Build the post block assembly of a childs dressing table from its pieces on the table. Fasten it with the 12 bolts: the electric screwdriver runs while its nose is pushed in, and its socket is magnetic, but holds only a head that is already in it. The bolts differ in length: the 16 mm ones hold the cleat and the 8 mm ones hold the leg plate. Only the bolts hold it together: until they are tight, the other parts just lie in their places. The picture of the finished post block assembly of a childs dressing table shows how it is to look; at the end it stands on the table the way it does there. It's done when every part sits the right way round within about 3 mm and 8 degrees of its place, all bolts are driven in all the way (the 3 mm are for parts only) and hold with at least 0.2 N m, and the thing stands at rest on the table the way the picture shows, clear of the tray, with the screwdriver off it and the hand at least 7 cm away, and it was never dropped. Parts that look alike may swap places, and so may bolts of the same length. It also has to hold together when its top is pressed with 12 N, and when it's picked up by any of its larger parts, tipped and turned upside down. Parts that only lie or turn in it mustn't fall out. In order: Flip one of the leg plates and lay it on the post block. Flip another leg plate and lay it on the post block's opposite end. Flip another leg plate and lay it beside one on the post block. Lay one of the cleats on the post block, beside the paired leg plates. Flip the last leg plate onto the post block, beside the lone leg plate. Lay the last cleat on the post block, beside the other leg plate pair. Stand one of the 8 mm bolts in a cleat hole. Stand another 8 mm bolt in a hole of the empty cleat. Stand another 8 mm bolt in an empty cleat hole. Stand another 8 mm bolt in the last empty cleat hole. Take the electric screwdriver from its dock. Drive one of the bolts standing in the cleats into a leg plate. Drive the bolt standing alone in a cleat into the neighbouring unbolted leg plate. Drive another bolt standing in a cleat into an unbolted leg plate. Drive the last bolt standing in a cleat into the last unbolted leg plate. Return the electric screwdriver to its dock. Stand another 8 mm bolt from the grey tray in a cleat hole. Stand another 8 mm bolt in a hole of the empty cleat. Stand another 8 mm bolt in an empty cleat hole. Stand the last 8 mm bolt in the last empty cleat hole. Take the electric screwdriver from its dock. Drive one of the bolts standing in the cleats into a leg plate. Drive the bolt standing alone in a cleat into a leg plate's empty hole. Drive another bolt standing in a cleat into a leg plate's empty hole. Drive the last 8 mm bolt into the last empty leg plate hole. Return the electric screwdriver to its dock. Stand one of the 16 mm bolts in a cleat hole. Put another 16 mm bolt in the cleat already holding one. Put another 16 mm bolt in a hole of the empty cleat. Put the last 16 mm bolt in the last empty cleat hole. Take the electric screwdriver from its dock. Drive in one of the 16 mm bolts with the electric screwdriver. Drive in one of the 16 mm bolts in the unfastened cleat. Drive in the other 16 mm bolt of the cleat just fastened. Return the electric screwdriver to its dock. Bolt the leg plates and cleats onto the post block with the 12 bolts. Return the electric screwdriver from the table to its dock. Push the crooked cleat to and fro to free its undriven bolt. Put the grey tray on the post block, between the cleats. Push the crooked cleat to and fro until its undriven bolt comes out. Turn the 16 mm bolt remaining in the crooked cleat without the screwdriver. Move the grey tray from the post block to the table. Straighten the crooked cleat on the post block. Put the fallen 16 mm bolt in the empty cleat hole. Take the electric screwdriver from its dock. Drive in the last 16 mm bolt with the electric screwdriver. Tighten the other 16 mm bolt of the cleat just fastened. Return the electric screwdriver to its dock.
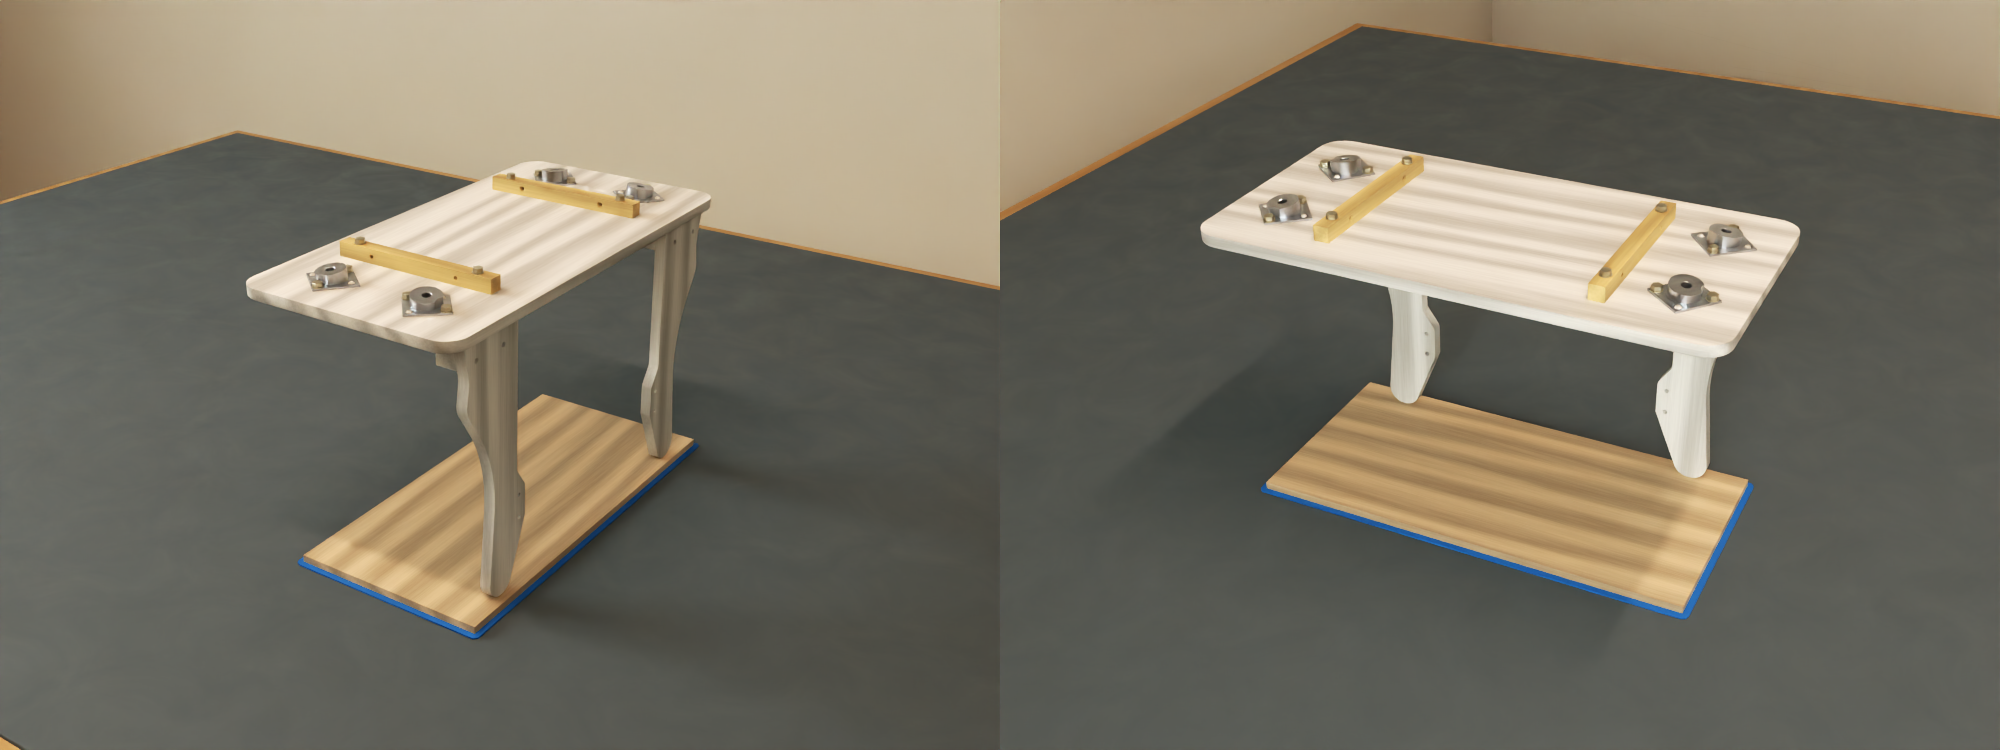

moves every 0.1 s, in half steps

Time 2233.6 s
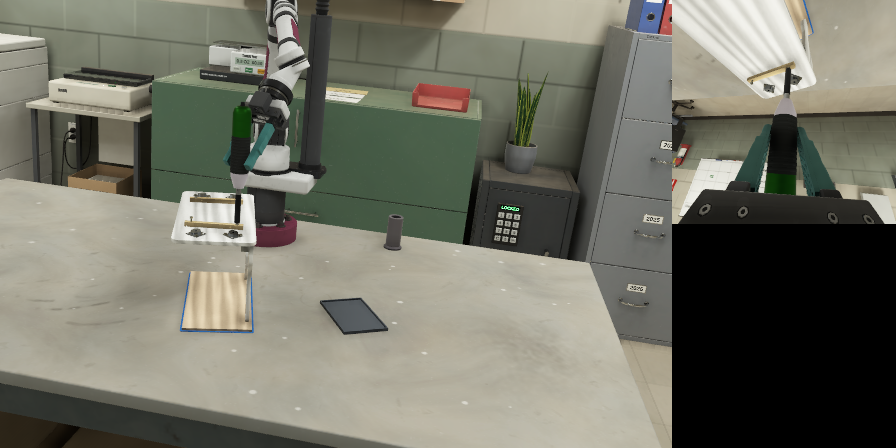C519 R461586582469570436590501457035

hold
R500502500
hold
R501502502
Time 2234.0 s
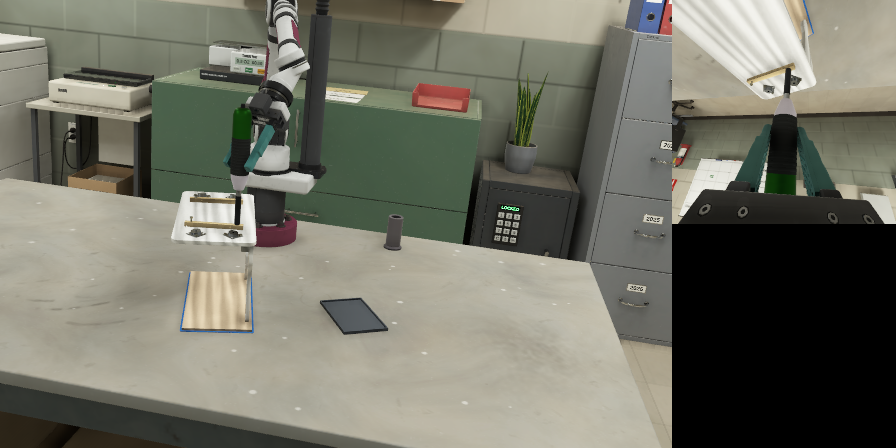C519 R461587582469570436590501457035

hold
hold
hold
hold
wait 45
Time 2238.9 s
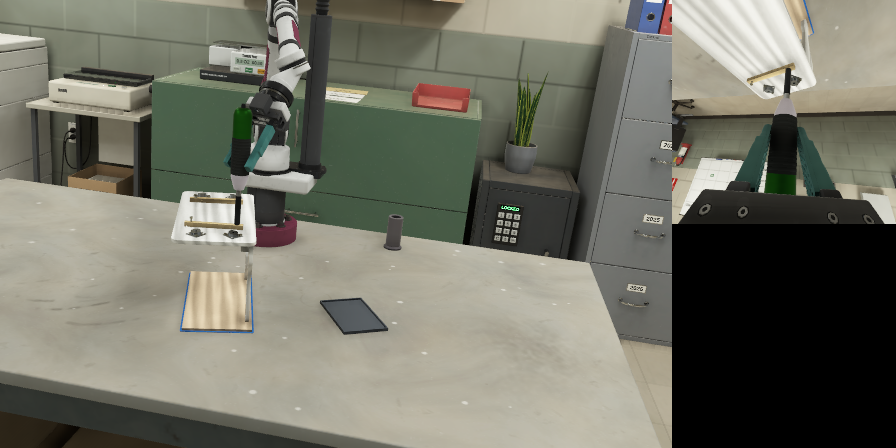C519 R461587582468569435590501457035

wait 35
R500500500500504500500
R500500500500516500500
R498500501500524500500
R498500501500528500500
